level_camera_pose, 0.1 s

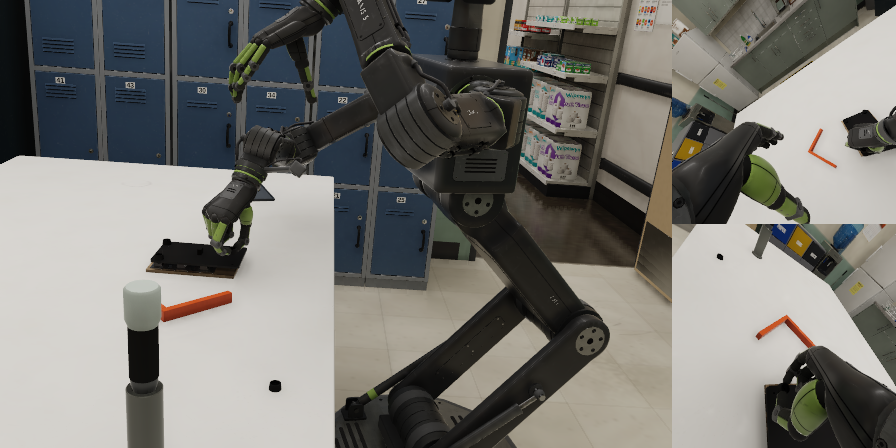R -168 464 1176, 0 100 0, -55 0 -84, 4, tips 18 33 106, 18 61 107, 7 45 63, -10 43 56, -22 42 51. L -87 139 1043, 0 100 0, 98 0 21, 96, tips 15 12 123, 21 -106 124, 4 -106 125, -13 -107 122, -28 -104 102. Base. Camera 507, 2 31 95, 100 -7 0
R458616544500600500445500416004t500500500i500500500m500500500r500500500l500500500 L478535511500600500598500521096t500500500i500500500m500500500r500500500l500500500 B500500500

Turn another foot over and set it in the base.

R458619544501600500445500416000t500504498i501495498l501500500
